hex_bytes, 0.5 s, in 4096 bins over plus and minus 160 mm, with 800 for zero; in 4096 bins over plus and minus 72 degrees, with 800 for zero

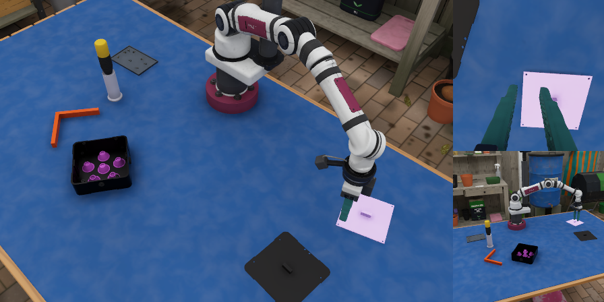R 290 894 562, 4 100 -2, 45 0 89, 30. Camera 961, 0 77 64, 100 0 0

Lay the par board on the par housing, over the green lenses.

5CCA6C8B38077FA7DCADA
